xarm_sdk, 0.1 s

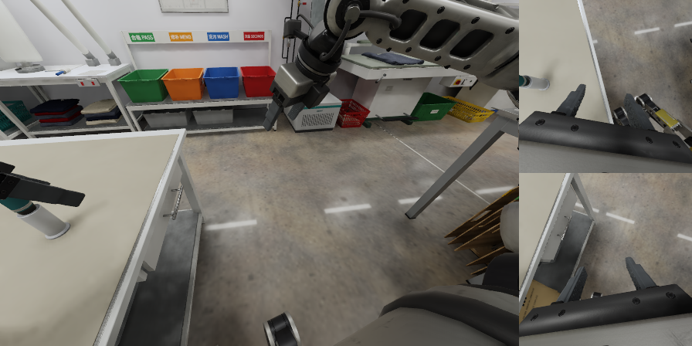R 450 -208 245, 44 16 -88, 35 -94 0, 70. L 393 200 219, 37 -30 -88, -62 -78 0, 69. Base. Head -21 42. Camera 119 -30 414, 70 -26 -67, -35 -94 0
right.set_servo_cartesian([450.1, -207.7, 245.1, 179.9, -27.9, 20.4])
right.set_gripper_position(544)
left.set_servo_cartesian([392.6, 199.6, 219.0, 179.8, -28.2, -38.5])
left.set_gripper_position(537)
base.move(0.0, 0.0, 0.0)
head.move(-20.7, 41.7)

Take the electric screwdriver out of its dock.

right.set_servo_cartesian([454.7, -195.8, 245.2, 179.9, -27.9, 21.9])
left.set_servo_cartesian([386.8, 209.4, 219.7, 179.9, -28.2, -37.0])
base.move(0.1, 0.0, 6.5)
